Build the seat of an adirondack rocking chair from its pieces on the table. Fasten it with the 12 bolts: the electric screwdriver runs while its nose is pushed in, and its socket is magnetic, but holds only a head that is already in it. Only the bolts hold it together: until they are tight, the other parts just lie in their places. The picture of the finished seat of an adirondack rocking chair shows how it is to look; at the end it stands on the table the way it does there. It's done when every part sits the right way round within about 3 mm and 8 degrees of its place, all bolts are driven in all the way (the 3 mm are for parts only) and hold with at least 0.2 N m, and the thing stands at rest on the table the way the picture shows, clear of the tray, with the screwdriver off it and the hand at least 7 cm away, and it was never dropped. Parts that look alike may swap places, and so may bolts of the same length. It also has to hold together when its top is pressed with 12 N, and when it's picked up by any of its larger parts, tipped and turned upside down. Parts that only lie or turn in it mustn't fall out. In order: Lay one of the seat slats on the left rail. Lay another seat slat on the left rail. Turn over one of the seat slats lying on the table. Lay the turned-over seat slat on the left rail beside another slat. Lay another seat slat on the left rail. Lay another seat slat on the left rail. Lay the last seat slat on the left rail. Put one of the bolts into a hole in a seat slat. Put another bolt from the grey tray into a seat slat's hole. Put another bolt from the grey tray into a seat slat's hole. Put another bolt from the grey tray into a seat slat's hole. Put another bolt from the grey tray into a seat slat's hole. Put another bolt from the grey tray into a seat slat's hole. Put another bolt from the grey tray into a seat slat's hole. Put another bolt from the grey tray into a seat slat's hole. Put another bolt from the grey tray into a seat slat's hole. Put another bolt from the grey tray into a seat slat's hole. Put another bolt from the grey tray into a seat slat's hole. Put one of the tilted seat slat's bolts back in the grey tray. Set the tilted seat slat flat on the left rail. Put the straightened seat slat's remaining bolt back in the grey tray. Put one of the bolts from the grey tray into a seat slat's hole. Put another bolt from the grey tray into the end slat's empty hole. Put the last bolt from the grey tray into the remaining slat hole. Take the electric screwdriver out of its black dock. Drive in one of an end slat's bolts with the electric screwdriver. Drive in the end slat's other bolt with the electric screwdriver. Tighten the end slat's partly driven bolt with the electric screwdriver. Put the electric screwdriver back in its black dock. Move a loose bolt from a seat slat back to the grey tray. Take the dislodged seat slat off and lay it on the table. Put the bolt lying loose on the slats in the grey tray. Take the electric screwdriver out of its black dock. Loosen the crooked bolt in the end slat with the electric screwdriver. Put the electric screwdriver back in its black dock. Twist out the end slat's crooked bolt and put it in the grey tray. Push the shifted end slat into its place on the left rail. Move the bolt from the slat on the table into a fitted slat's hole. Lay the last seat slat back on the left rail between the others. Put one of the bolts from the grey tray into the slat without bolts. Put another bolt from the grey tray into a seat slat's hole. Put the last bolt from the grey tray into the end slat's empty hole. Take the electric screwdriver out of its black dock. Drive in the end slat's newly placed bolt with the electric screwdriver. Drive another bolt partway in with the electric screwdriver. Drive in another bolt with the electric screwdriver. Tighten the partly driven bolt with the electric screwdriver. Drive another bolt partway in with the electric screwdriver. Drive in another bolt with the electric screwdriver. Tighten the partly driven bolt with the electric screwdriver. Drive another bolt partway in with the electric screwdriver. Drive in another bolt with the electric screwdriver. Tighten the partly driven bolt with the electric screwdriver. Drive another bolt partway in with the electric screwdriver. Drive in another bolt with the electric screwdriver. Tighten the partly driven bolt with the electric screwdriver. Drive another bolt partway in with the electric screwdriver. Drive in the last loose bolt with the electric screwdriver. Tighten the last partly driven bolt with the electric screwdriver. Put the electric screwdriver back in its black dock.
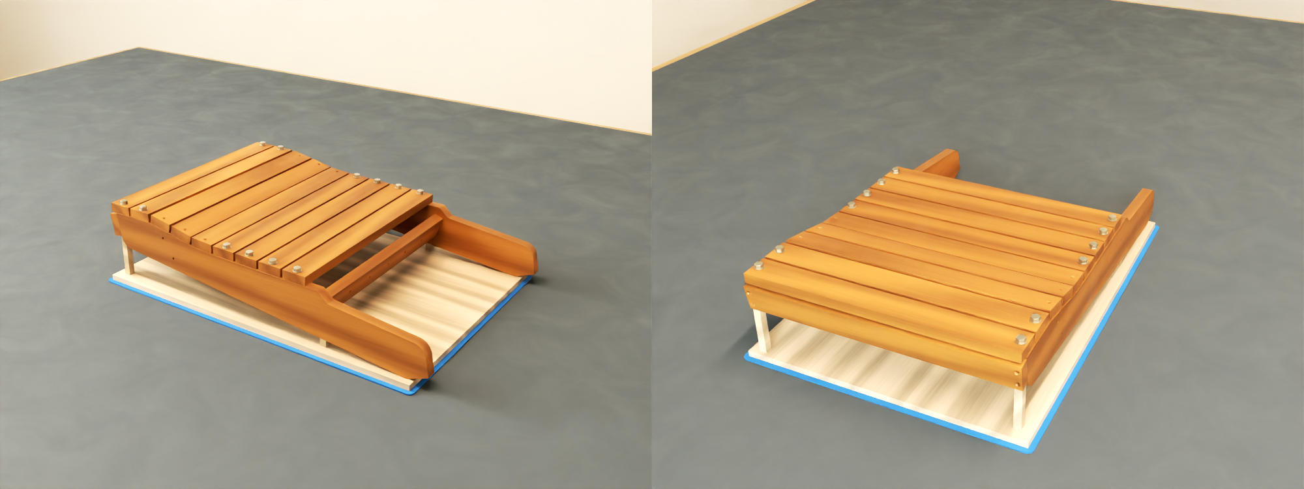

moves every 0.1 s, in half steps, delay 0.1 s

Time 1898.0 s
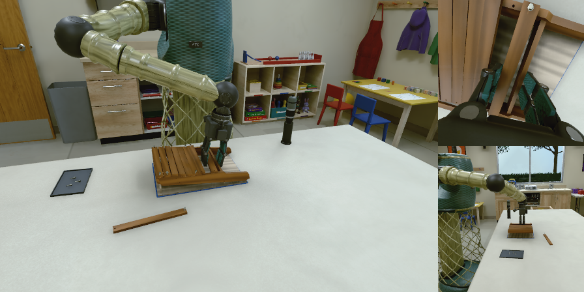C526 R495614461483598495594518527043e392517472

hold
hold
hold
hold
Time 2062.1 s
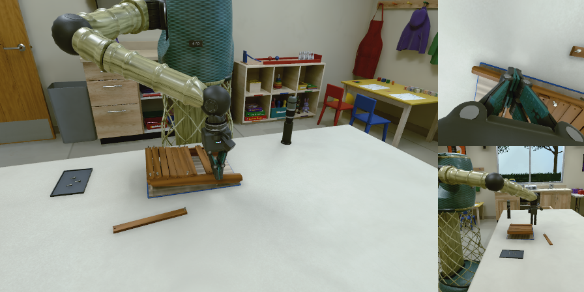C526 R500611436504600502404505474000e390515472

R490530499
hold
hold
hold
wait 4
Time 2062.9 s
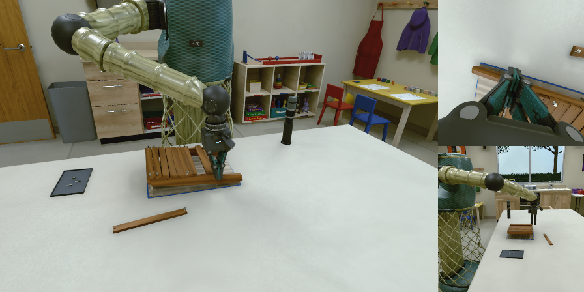C526 R500611436505600502404505474000e390515472

hold
hold
hold
hold
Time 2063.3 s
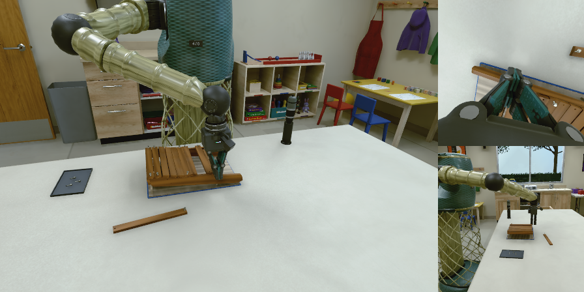C526 R500611436505600502404505474000e390515472

hold
hold
hold
hold
hold
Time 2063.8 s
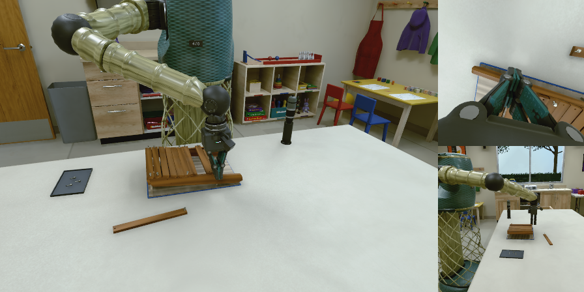C526 R500611436505600502404505474000e390515472

hold
hold
hold
hold
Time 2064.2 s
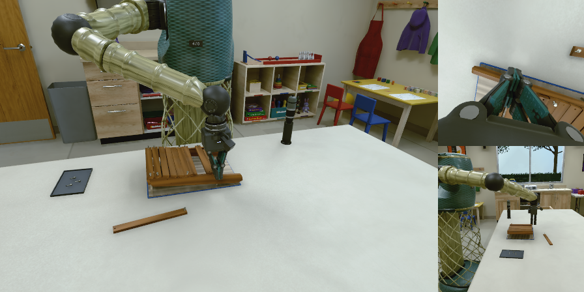C526 R500611436505600502404505474000e390515472

hold
hold
hold
hold
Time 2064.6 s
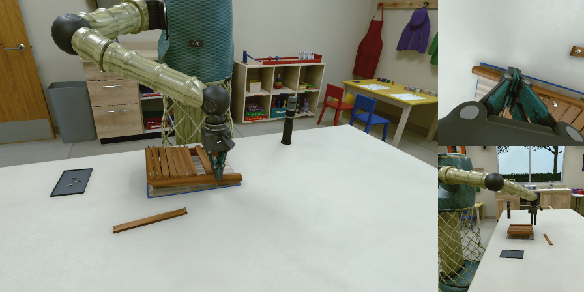C526 R500611436505600502404505474000e390515472

hold
hold
hold
hold
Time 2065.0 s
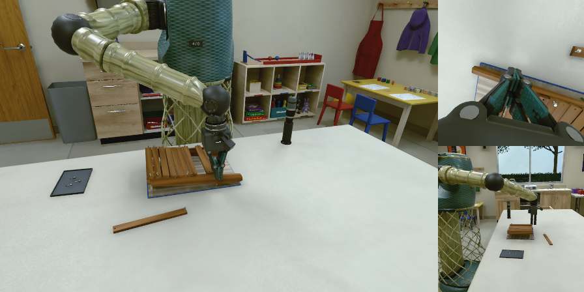C526 R500611436505600502404505474000e390515472

hold
hold
hold
hold
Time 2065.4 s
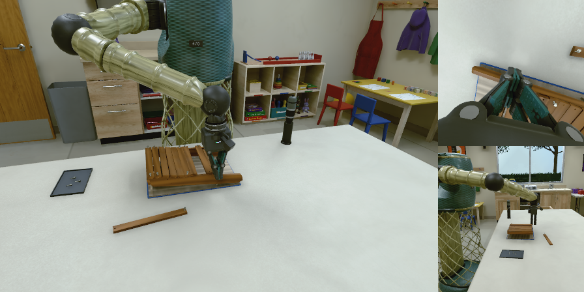C526 R500611436505600502404505474000e390515472

hold
hold
hold
hold
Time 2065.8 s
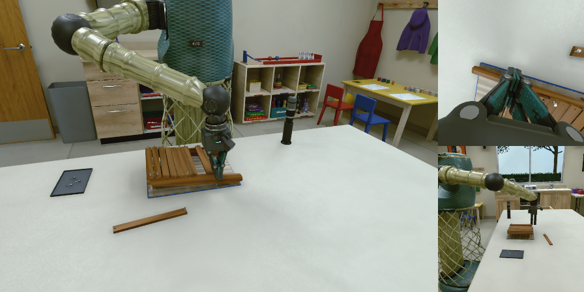C526 R500611436505600502404505474000e390515472

hold
hold
hold
hold
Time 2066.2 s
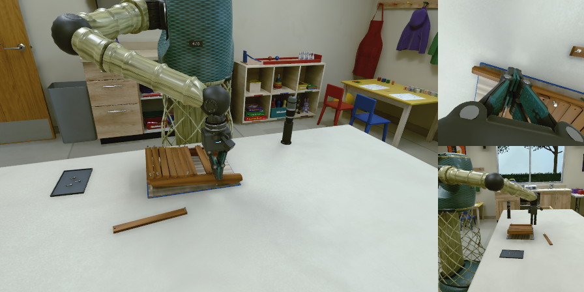C526 R500611436505600502404505474000e390515472

hold
hold
hold
hold
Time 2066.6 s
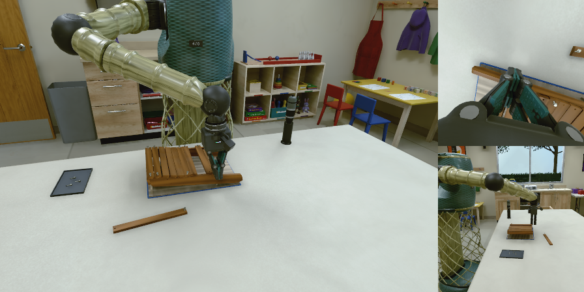C526 R500611436505600502404505474000e390515472

R488530497
R486530497
hold
hold
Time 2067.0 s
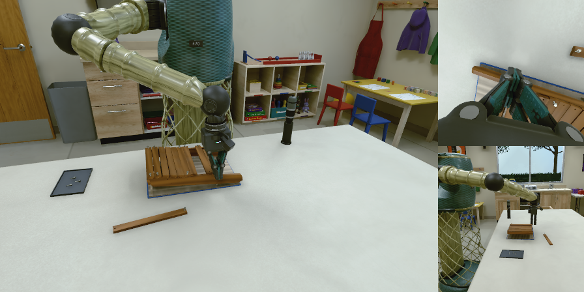C526 R500611436505600502404505474000e389515472

hold
hold
hold
hold
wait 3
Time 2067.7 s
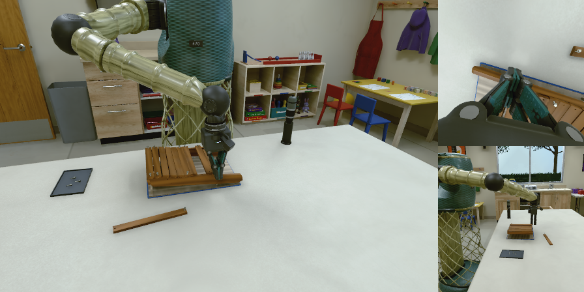C526 R500611436505600502404505474000e389515472

hold
hold
hold
hold
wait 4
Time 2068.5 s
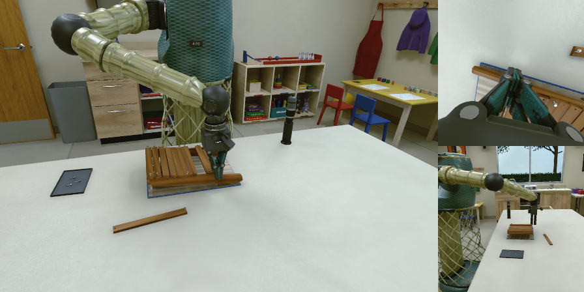C526 R500611436505600502404505474000e389515472

hold
hold
hold
hold
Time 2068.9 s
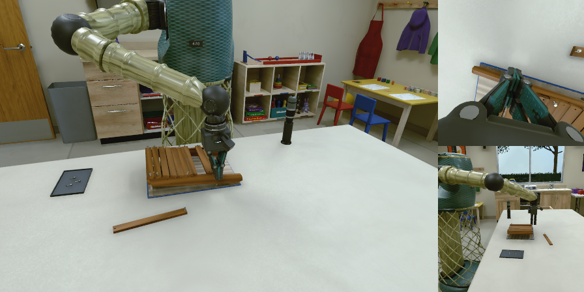C526 R500611436505600502404505474000e389515472

hold
hold
hold
hold
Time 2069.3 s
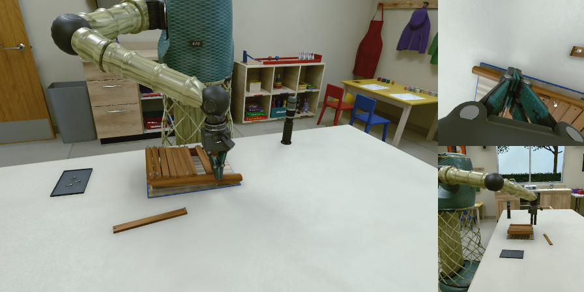C526 R500611436505600502404505474000e389515472

hold
hold
hold
hold
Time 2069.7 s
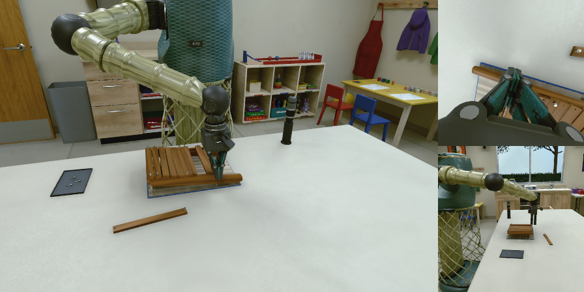C526 R500611436505600502404505474000e389515472

hold
R486530497500498500500
R484528497500498498500
R484528497500500496500
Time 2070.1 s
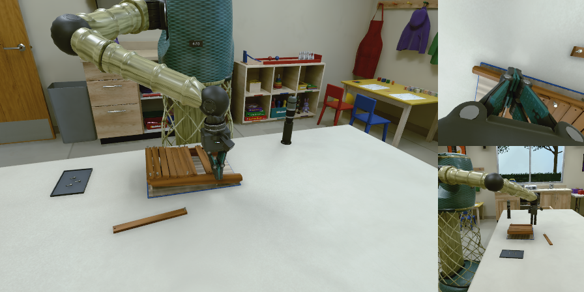C526 R500611436506600503404507474000e389516473

R484530497500500496500
R486530497
hold
hold
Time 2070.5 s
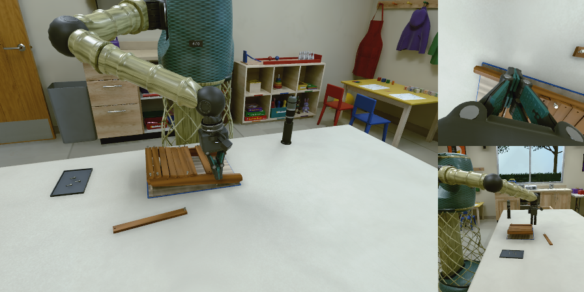C526 R500611436510599504404511474000e387517473

hold
hold
hold
hold
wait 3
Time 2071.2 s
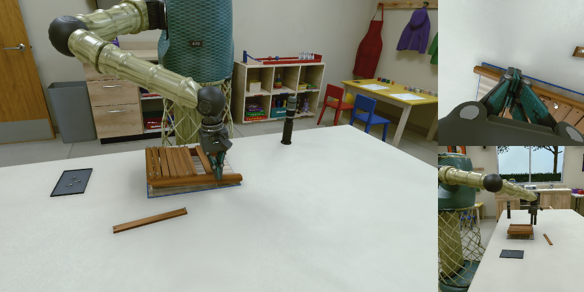C526 R500611436510599504404510474000e387517473

hold
hold
hold
hold
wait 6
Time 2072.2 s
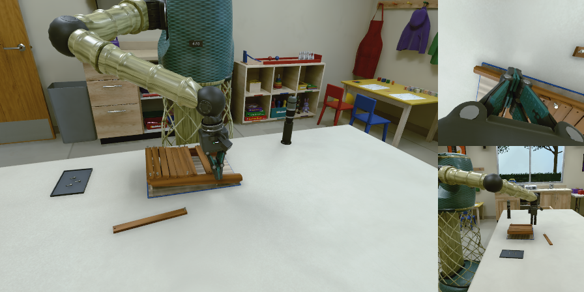C526 R500611436510599504404510474000e387517473

hold
hold
hold
hold
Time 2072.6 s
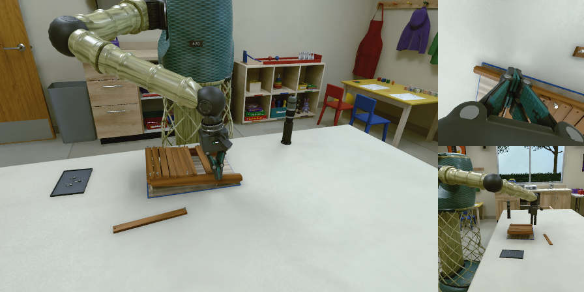C526 R500611436510599504404510474000e387517473

hold
hold
hold
hold
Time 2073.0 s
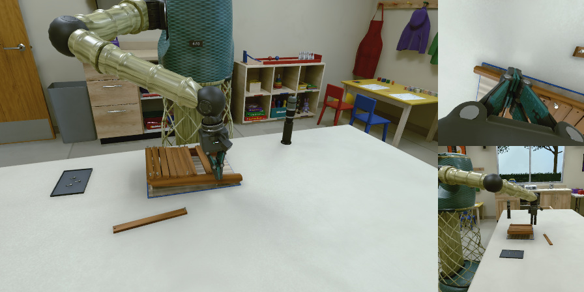C526 R500611436510599504404510474000e387517473

hold
hold
hold
hold
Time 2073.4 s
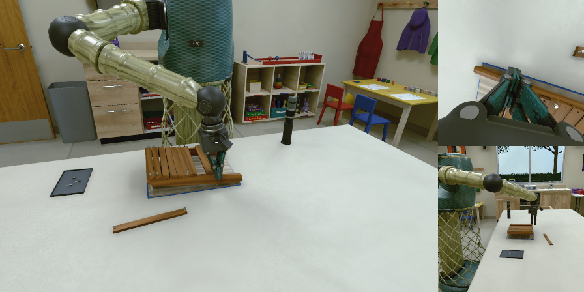C526 R500611436510599504404511474000e387517473

hold
hold
hold
hold
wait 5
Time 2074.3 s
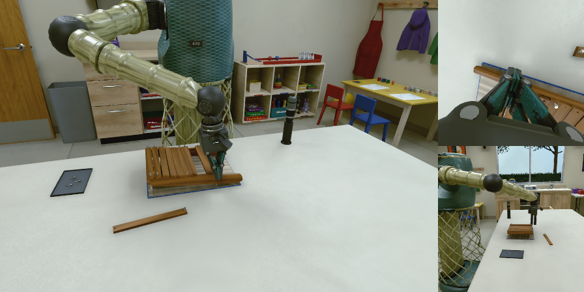C526 R500611436510599504404511474000e387517473

hold
hold
R486530497498500500500
R484530497500500498500
R484530497500498496500
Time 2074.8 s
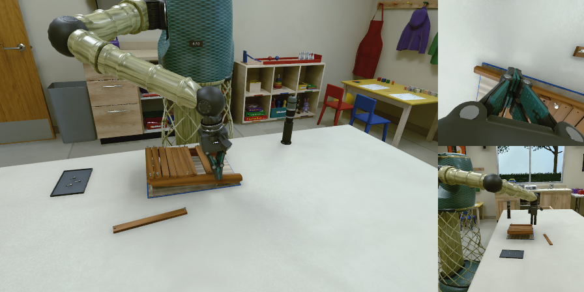C526 R500611436511599504404512475000e386517473

R486530497500498496500
hold
hold
R486530497
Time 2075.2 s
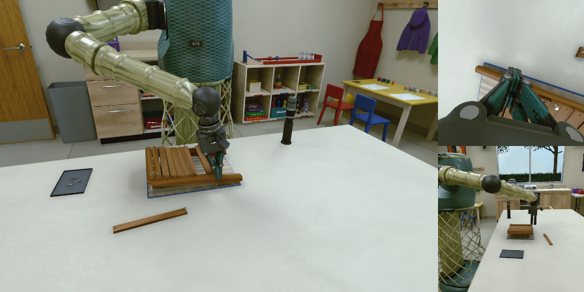C526 R500611436515599505405516474000e384518474

hold
hold
hold
hold
hold
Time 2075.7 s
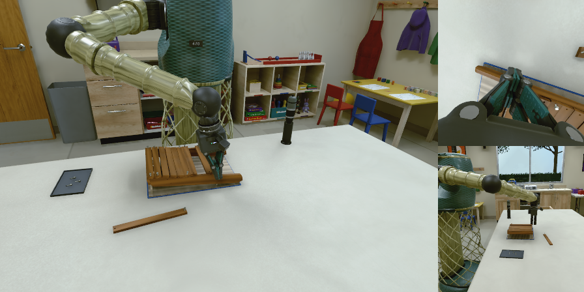C526 R500611436515599505405515474000e384518474

hold
hold
hold
hold
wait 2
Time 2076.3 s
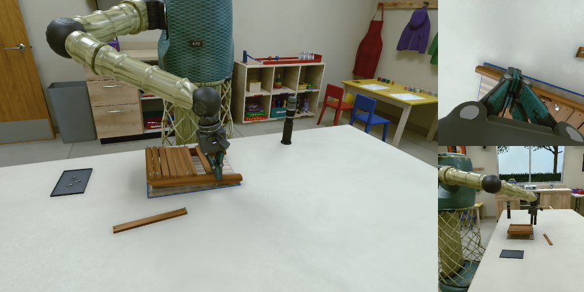C526 R500611436515599505405516474000e384518474

hold
hold
hold
hold
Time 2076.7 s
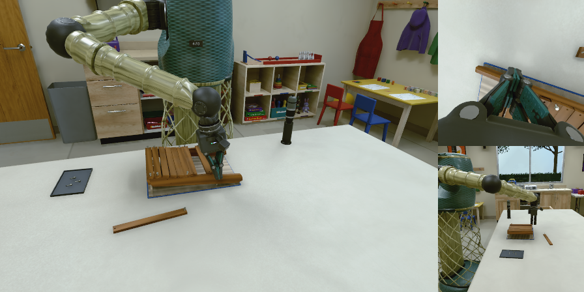C526 R500611436515599505405516474000e384518474

hold
hold
hold
hold
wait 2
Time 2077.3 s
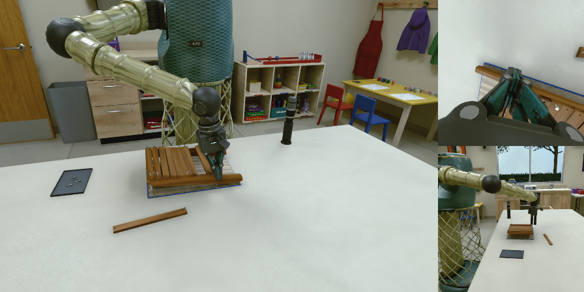C526 R500611436515599505405516474000e384518474

hold
hold
hold
hold
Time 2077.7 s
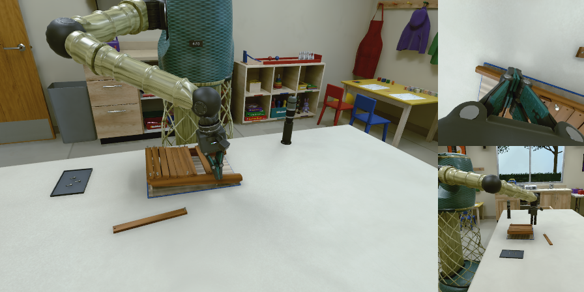C526 R500611436515599505405516474000e384518474

hold
R486530497498500500500
R484530497500500498500
R484530497500498496500
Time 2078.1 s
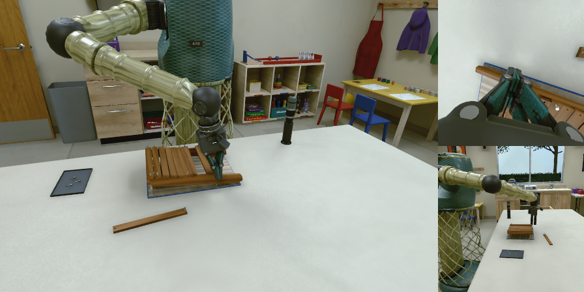C526 R500611436516599505405516475000e383518474

R484530497500498496500
hold
hold
hold
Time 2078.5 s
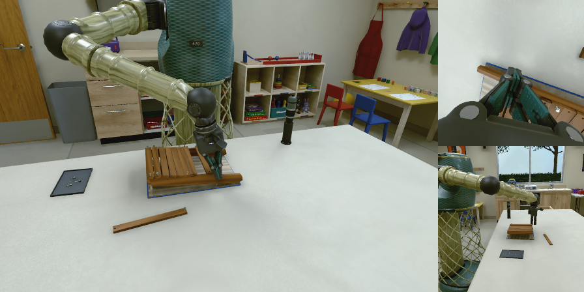C526 R499611436520598506406521475000e381520475

hold
hold
hold
hold
hold
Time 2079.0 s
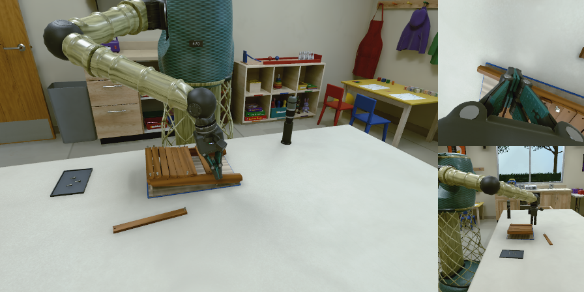C526 R499611436520598506406521475000e381520475

hold
hold
hold
hold
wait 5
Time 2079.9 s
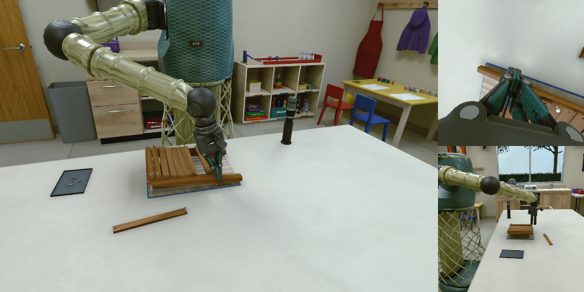C526 R500611436520598506406521475000e381520475

hold
hold
hold
hold
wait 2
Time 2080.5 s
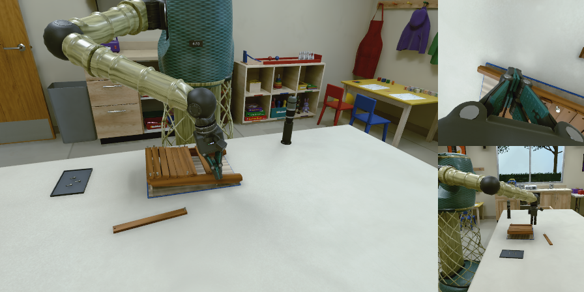C526 R500611436520598506406521475000e381520475

hold
hold
hold
hold
hold
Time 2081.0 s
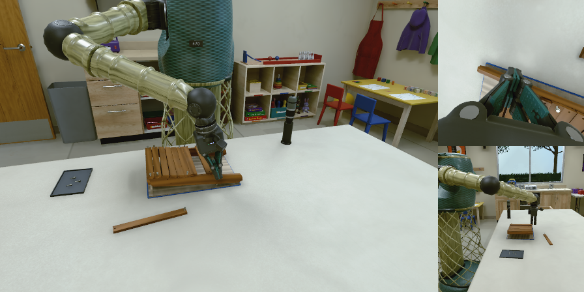C526 R500611436520598506406521475000e381520475

hold
hold
hold
hold
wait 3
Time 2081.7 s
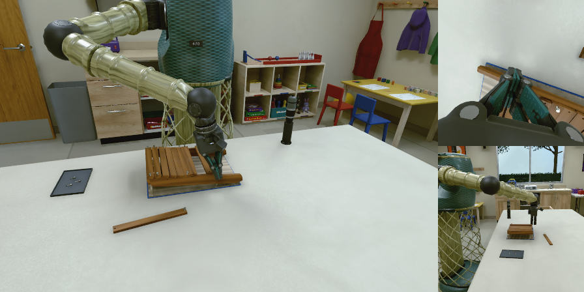C526 R500611436520598506406521475000e381520475

hold
hold
hold
hold
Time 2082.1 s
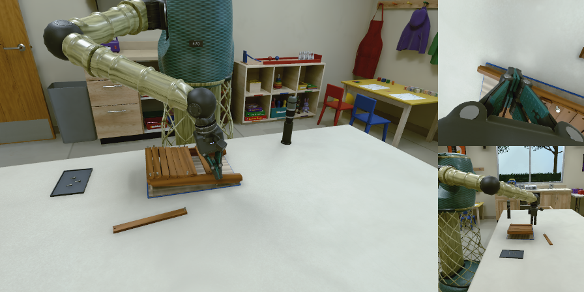C526 R500611436520598506406521475000e381520475

hold
hold
hold
hold
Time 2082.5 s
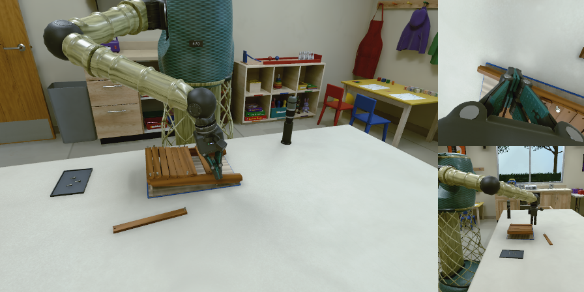C526 R500611436520598506406521475000e381520475

hold
R484532495
R482532495
hold
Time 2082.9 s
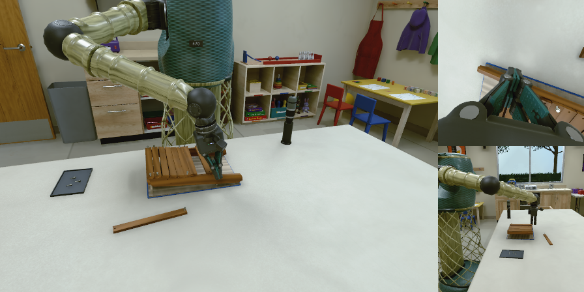C526 R500611436520598506406521475000e381520475

hold
hold
hold
hold
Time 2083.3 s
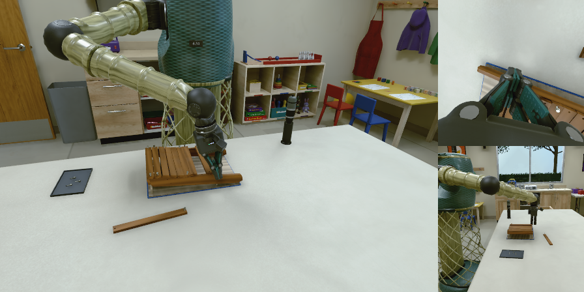C526 R499611436520598506406521475000e381520475

hold
hold
hold
hold
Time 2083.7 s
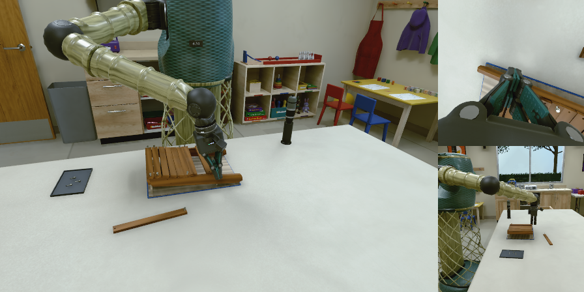C526 R499611436520598506406521475000e381520475

hold
hold
hold
hold
